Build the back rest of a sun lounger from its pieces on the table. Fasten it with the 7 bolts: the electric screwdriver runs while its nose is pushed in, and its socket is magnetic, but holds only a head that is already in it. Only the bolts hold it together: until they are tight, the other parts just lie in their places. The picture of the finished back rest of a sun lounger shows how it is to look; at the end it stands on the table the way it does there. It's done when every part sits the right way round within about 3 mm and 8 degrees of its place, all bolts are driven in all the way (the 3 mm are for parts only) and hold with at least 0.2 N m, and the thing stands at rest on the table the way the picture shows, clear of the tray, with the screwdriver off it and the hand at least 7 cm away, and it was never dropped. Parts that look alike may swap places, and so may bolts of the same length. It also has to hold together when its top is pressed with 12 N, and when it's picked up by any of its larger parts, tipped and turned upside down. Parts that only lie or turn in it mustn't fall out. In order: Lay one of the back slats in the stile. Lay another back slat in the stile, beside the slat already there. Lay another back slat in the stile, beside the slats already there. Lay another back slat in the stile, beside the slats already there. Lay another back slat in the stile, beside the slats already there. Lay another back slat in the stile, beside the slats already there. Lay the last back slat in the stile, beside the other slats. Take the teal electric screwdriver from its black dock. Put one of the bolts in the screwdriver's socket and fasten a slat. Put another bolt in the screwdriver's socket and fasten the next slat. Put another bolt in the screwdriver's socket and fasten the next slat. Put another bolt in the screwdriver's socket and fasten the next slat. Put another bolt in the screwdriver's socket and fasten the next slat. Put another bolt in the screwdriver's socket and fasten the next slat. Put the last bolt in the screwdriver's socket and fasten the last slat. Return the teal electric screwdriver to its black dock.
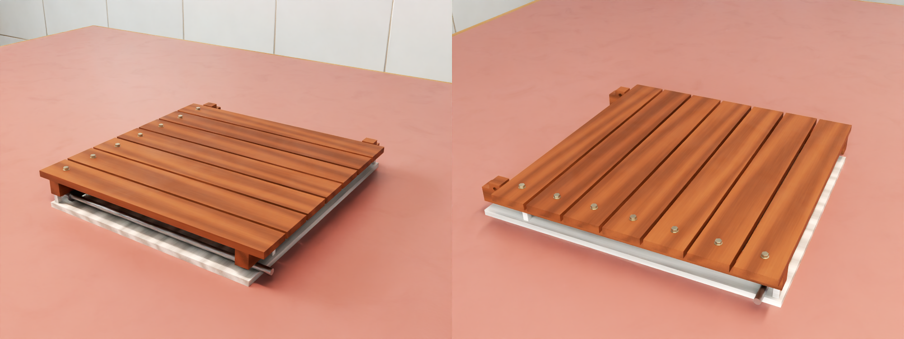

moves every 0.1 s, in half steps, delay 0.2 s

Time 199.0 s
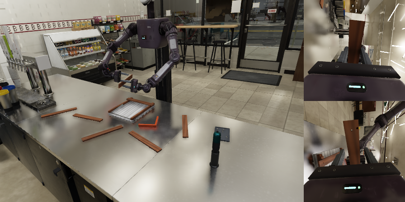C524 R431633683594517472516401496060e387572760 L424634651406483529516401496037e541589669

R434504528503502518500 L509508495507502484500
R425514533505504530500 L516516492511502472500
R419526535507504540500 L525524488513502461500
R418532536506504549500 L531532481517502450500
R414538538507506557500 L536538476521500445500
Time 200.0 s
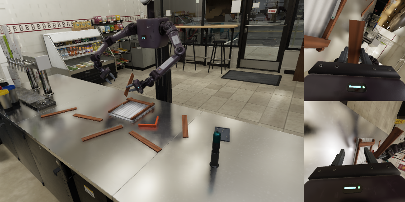C524 R384647701552580471579442481060e375556783 L438649642416547528446422468037e552574657

R400534541508508559500 L546538474515480439500
R404532541506508560500 L544536476512478442500e459476477
R406530539505508558500 L546534474510474443500
R418524536505506552500 L547534473507472441500
R431520531504504543500 L548532475504470443500
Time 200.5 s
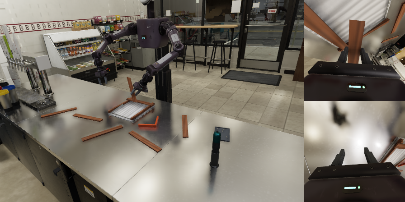C524 R359655711504597475596489473060e375553793 L449658635444580523424462448037e545567651

R450514521503504531500 L546532476500470444500
R472510515503502520500 L544530476498470445500
R486504508 L541524480496472450500
R497500503499500503500 L534518483495476459500
L525514488495482472500
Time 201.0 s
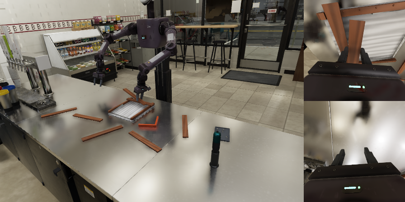C524 R344660718474594479593519470060e375553795 L461667627488598513433502426037e526566651

L518508495495490482500
L511502500497496493500
hold
hold
hold
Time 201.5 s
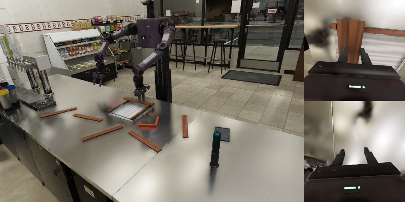C524 R344660718474594479593519470060e375553795 L466670624506599509444511418037e517566653

hold
hold
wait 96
L503502501
L503506501
L505510502502498499500
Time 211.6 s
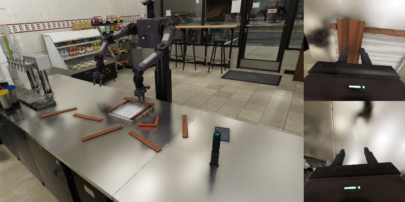C524 R344660718474594479593519470060e375553795 L466671624506599509444511418037e517566653

L505512502
L503514503
L503512501
L503508503502500499500
L503506503
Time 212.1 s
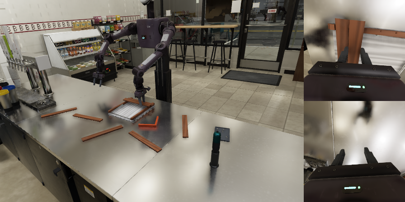C524 R344660718474594479593519470060e375553795 L466674624507599510445512418037e513568655

hold
L503500503
hold
hold
hold
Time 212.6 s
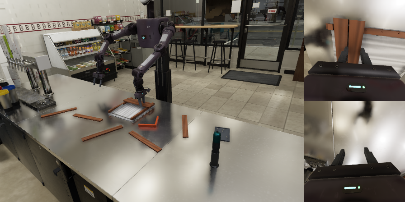C524 R344660718474594479593519470060e375553795 L466676624507599511444513418037e510568656

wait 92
L505498502500500500514
L505498502500500500507
L503498503
hold
hold
hold
hold
hold
hold
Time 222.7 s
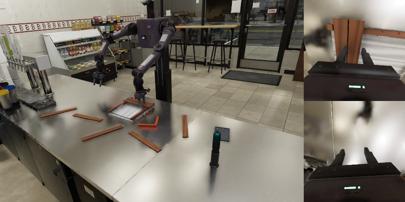C524 R344660718474594479593519470060e375553795 L466676624507599511444513418044e510568657

hold
L505494502498500501504
L505490502
L505482502500500500506
L503472501
L503464501501500502513
L503462503
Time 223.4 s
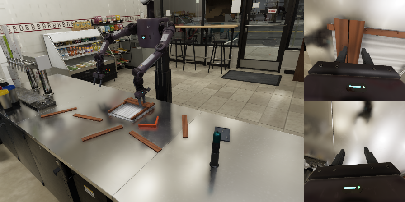C524 R344660718474594479593519470060e375553795 L466673624507599510444513418045e514567654

L506466504500500500503
L505472502
L503482503
L503492501
hold
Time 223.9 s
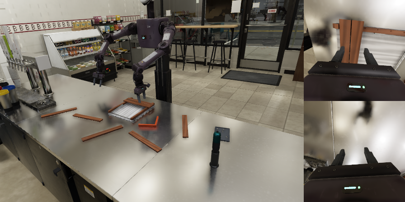C524 R344660718474594479593519470060e375553795 L466665624507599510444512418060e519564651

hold
hold
hold
L503498503
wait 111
L504498500
L509500496493500505500
L515500494484502508505
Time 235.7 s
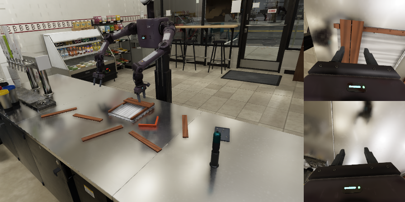C524 R344660718474594479593519470060e375553795 L466664624507599510444512418060e519564651

L525500488475504514500
L531500481465506520503
L541498478454506526500
L545496478448508527500
L553494477450508521500e602478514
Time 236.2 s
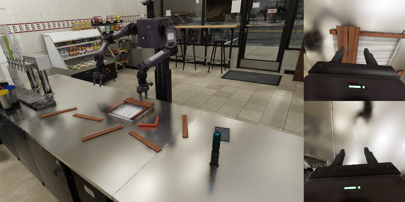C524 R344660718474594479593519470060e375553795 L471665620494599487441486420065e545564649

L562494476456508515500
L572494474465508505500
L582494475477508496500
L591498475484508487500
L598500475488508481500
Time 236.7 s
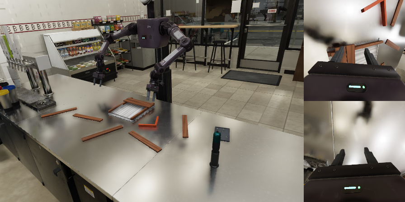C524 R344660718474594479593519470060e375553795 L488663613479585451440450438063e568557653

L599502474489508478504
L599500474491506478500
L598498475494506479500
L598498477494506479500
L598500477494508479497e518480508
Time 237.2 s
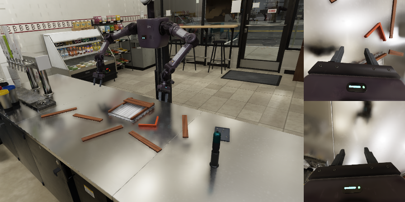C524 R344660718474594479593519470060e375553795 L515663606491582444427456448065e578551657

L598502477498508477500
L596506478505508481500
L594514483516508485507
L592518484531510490500
L591524486541512495500
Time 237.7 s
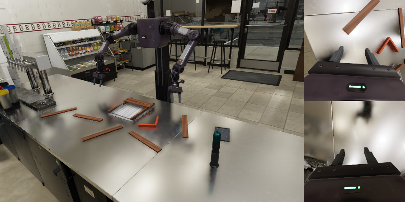C524 R344660718474594479593519470060e375553795 L542665599503583444416472454064e584545660

L593526490549512498500
L585526493551512499500
L572522493546510502500
L559518497537508503500
L542512499526506501500
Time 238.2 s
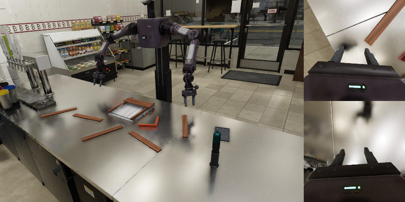C524 R344660717473594479593520470060e375553795 L566672595502598482410494457064e577549656

L528504500515504501500
L513498501507502502500
L505498502
hold
hold
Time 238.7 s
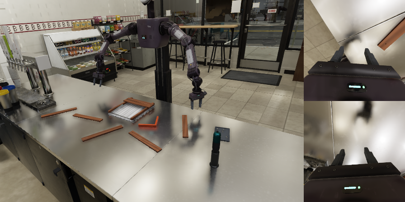C524 R344660717473594479593520470060e375553795 L575675594499600501408500461064e566557653

hold
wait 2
B500501499
B498507493
B496516484
B494526475
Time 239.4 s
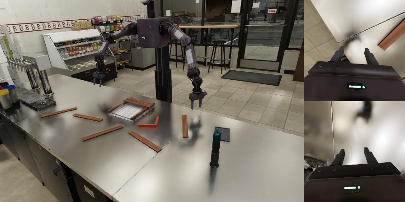C524 R344660718473594479593519469060e377553796 L575675593500600500408500461064e567557652

B492535467
B490543460
B489549454
B488553449
B487557445
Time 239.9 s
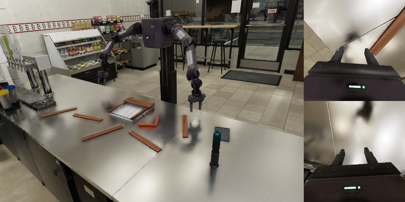C524 R359660731471594483588519457060e401553803 L570675575500600500403500474064e570557635

B487559444
B488558444
R502498499 B488557445
B488554448
B489550452
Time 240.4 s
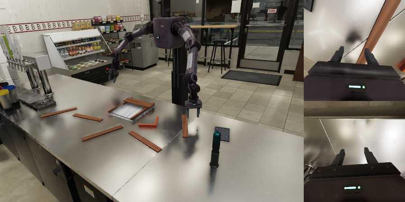C524 R382660746468594489578520440060e441553808 L558675552500600500400500493064e569557608

B491544458
B492536465
B493527473
B495519481
B498509491
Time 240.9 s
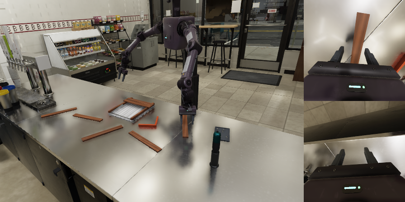C524 R403660754466594494567520429060e469553807 L545675534500600501400500510064e566557589

hold
hold
hold
hold
hold
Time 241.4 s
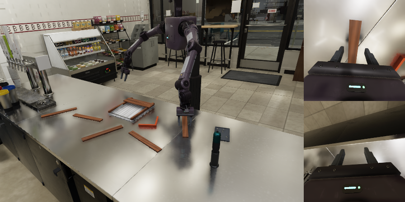C524 R405660756466594495565519427060e472553807 L543675532500600500401500512064e565557587

hold
hold
hold
hold
hold
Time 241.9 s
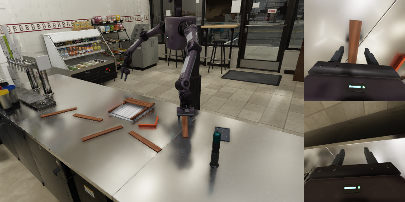C524 R406660755466594495565520427060e472553807 L543675532500600500401500512064e565557587

hold
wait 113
L501498504500500500503
L503502503
L503510501500500500494
L503518501498500501500
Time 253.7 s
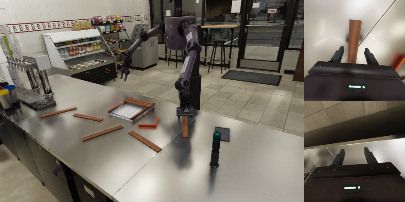C524 R406660755466594495565519427060e472553807 L543675532500600501401500512064e565557588

L504522500498500501488
L504524500
L503524501
L503520503
L503514503
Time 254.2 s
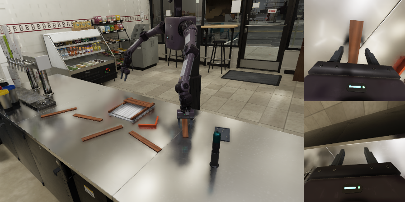C524 R406660755466594495565520427060e472553807 L544682532500600500401500512055e559566592

L501508502e491512510
L501504504
hold
L501498504498500501500
hold
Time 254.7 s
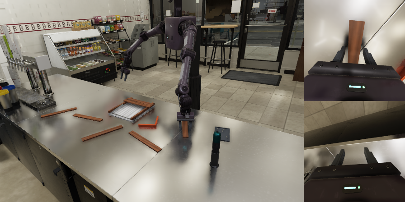C524 R406660755466594495565519427060e472553807 L544685532500600500401500512055e557569595

L501496502500500500460
L501496504500500500460
L501496504500500500460
L503496503
L503498503500500500460
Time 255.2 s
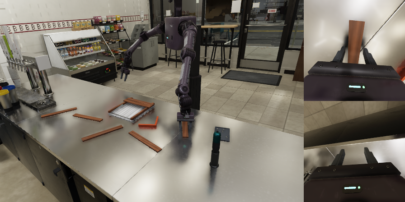C524 R406660755466594495565519427060e472553807 L544685532500600500401500512049e557569595

L501498504500500500490
L501498504500500500490
L501498504500500500490
hold
hold
hold
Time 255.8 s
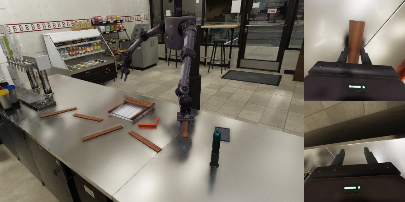C524 R406660755466594495565519427060e472553807 L544685531500600500401500512037e557570595

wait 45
L503494503
L503488503
L501480504
L501468504
L497462510500498500500
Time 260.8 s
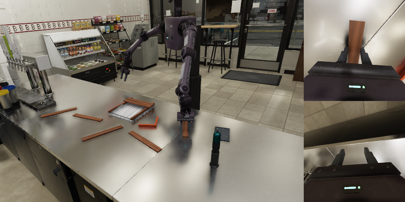C524 R406660755466594495565519427060e472553807 L544683531500600500401500512037e559566593

L488460520500494500500
L476464531502490499500
L461472543502486499500
L448482554502482499500
L439490564502478499500
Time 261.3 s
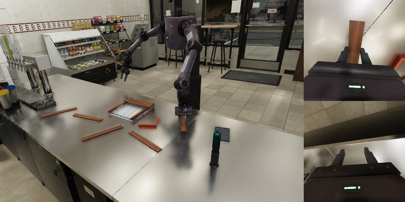C524 R406660755466594495565520427060e472553807 L537674539500600500400500503037e567553586

L436494568503474497500
L432494569503474497500
L432494569502476499500
L432496569502476499500
L433496571504474499500
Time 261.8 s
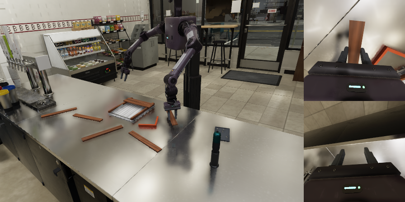C524 R406660755466594495565519427060e472553807 L520673555502600501402502482037e565552586

L433494571503474497500
L434494568501474497500
L432496569502476499500
L433496571504476499500
L434494568503474497500
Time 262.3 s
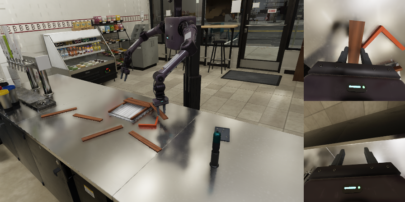C524 R406660755466594495565519427060e472553807 L499672577503600504410504456037e556556589

L432494569501474497500
L432496569501476497500
L434498568501476497500
L434496568501476497500
L436494568501476497500
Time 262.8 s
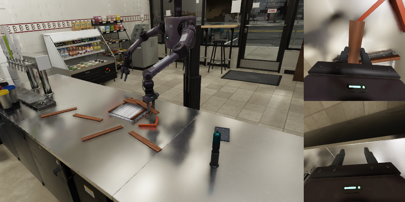C524 R406660755466594495565519427060e472553807 L482671594504600507423507437037e542562596

L434494568501474497500
L440496562501476497500
L448496554499480498500
L461496543499484498500
L475496529500490500500
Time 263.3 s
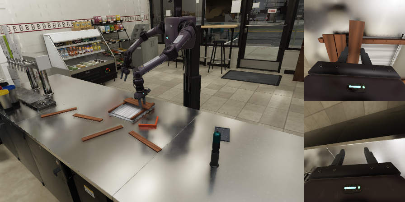C524 R406660756466594495565519427060e472553807 L464671612506600508439510421037e526566609

L487496516501494502500
hold
hold
L504498500502500499500
hold
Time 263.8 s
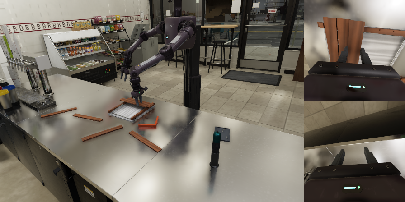C524 R406660756466594495565519427060e472553807 L460670616505600508444510418037e522566613

L503498501
hold
hold
hold
hold
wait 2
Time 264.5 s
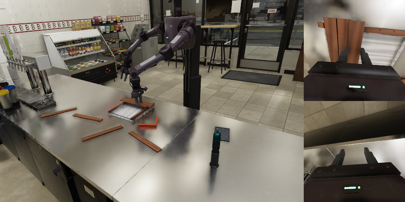C524 R406660756466594495565519427060e472553807 L460670616506599509444511418037e522566614

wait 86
L504500499
L504504499
L504508499
L504512499
L506512498
L506512498
L504510499
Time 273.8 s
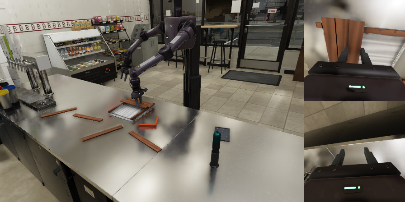C524 R406660756466594495565519427060e472553807 L460673616506599509444511418037e520567616

L504508500
hold
L504500500
hold
L504498500500500500500
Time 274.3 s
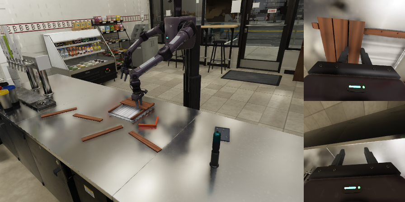C524 R406660756466594495565519427060e472553807 L460676616506599509444511418037e519568618

hold
hold
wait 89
L504496500500500500514
L504496500500500500507
hold
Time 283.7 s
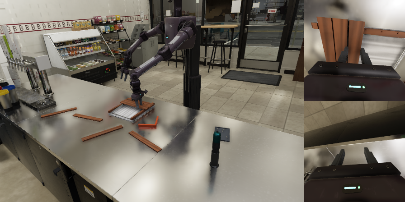C524 R406660756466594495565519427060e472553807 L460676615506599509444511418037e519568619

hold
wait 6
L506498500500500500504
L506494500
L505488502500500500506
L504476500
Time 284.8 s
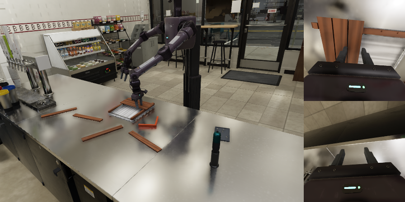C524 R406660756466594495565519427060e472553807 L460676615506599509444511418044e519568619

L504466500500500500507
L506462500
L504462500500500500504
L504470500
L504478500
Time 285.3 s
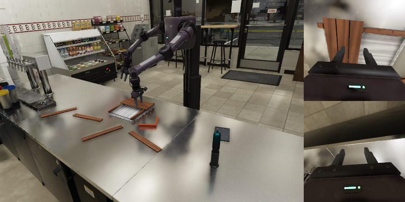C524 R406660755466594495565519427060e472553807 L460667615506599508444511418060e522565612

L505488502
hold
hold
hold
hold
hold
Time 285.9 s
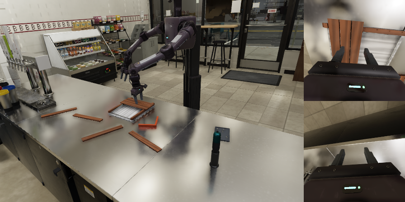C524 R406660756466594495565519427060e472553807 L460665616507599508444511418060e523564611

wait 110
R503496501500498500500 L504496499
R500492506503492501500 L506488493499500503500e501490491
R495488515503482503500 L510478487497500503500
R490480525507468506500 L515464479496500506500
R488472535509458507504 L521450471495500508500
R483466545511446511500 L524436463493500509500
R482464552513438512500 L526428458491500510500
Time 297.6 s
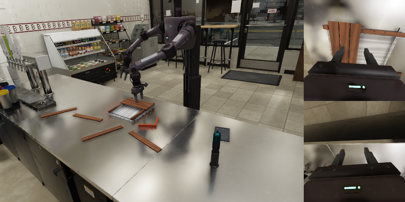C524 R403656761465593492580525445060e474549811 L463657611502600505443505418060e530560602

R480462555514438514500 L527424453491500510500
R479462555515438516500 L529424452491500510500
R478462554515436518500 L529422452489500511500e551458465
R478462554517438517500 L529424452489500511500e548448469
R478462554518438519500 L529424452492500512500
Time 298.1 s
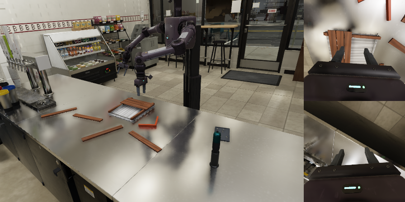C524 R398647775461590483592539497064e481542819 L469638600493600497443493418060e546550589

R478462554517438521500 L527424453492500512500
R478462554518440523503 L529424452491500510500
R478462554518440523500 L529424452489500511500
R480464553520440524500 L529424452489498511500
R477462552521442526500 L527426453491498510500
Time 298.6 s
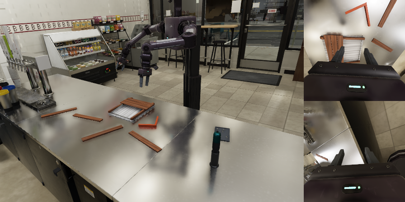C524 R391637790457586473567551554064e485537823 L476617586482598487445479419060e563540583

R478460554521444526496 L523436459493500509500
R480462553520442529500 L517448468494500507500
R480462553520442529500 L513462478495500504500
R478462554522446530507 L510478487497500503500
R478462554523446532500 L504488494
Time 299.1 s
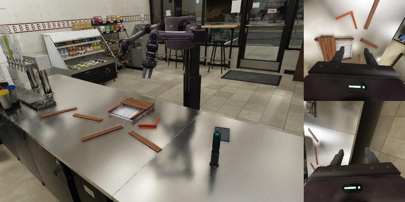C524 R385627805453581464513546588067e486536824 L481599576474594480448468421060e573535582

R478462554524446534500
R480464553524448534500
R481462550522450534500
R482466543520456531500 L504500499
R487470537518464525500
